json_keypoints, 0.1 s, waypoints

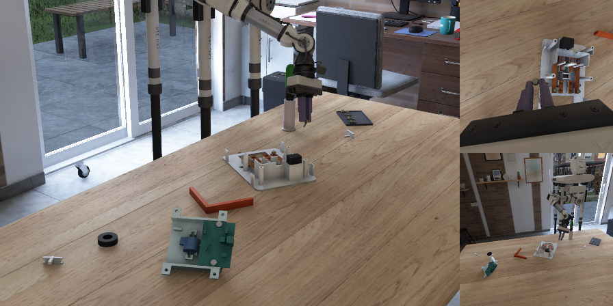R 683 -364 132, 29 -36 -89, -22 -93 31, 13. Base. Camera 1671 -1985 779, -57 73 -37, 79 62 0
{"arm": {"points": [648.3, -320.3, 238.3, 686.7, -348.1, 126.8, 679.4, -379.1, 137.1]}, "base": [0.0, 0.0, 0.000]}

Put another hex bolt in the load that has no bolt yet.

{"arm": {"points": [619.3, -398.9, 234.8, 671.8, -429.9, 130.9, 664.3, -448.6, 134.7]}, "base": [0.2, -0.2, 0.000]}
